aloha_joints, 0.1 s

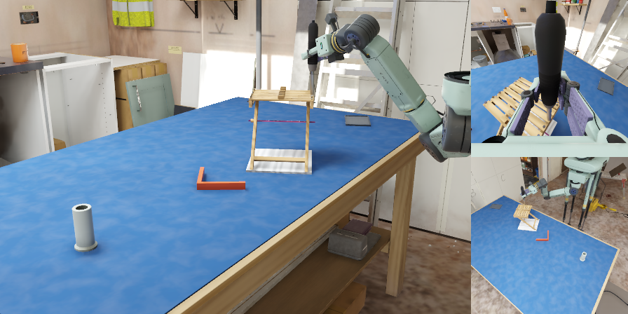R joints 72 65 -43 120 -152 92 34, 756 -321 326, 82 -47 -34, -49 -87 2, 28. Torso joints 598. Base. Camera 27 1085 529, 56 -77 -32, -81 -58 -1
[1.252, 1.140, -0.758, 2.102, -2.659, 1.601, 0.592, 0.23, 0.598, 0.000, 0.000, 0.000]

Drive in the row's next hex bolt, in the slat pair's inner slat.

[1.239, 1.167, -0.758, 2.075, -2.642, 1.622, 0.586, 0.01, 0.597, 0.000, 0.000, 0.000]
